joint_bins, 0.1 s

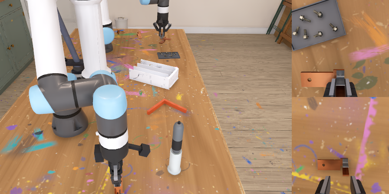R joints -72 -2 132 131 90 -79, 305 -743 852, -1 1 -100, 13 -99 -1, 32. L joints -20 -1 127 125 90 58, 488 434 877, -1 0 -100, -98 21 1, 12. Camera 396 -1185 1437, -1 83 -56, 100 1 0

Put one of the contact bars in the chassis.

128 128 128 128 128 128 95 139 127 128 128 128 137 0
